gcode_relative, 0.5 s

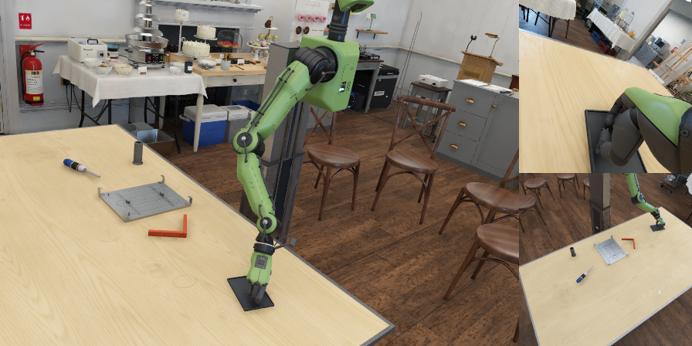R 311 -574 761, 3 -4 -100, 50 -86 5, 3, tips 18 34 106, 18 60 108, 7 43 74, -10 40 66. Base. Camera 926 -1499 1657, -55 73 -40, 75 64 15

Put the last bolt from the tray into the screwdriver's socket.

G91 G1 X0.3 Y0.1 Z-1.8 A0.0 B0.0 C0.0 S0.0
M100 (thumb) 0.0 4.2 -0.1
M100 (index) 0.9 -5.5 0.2
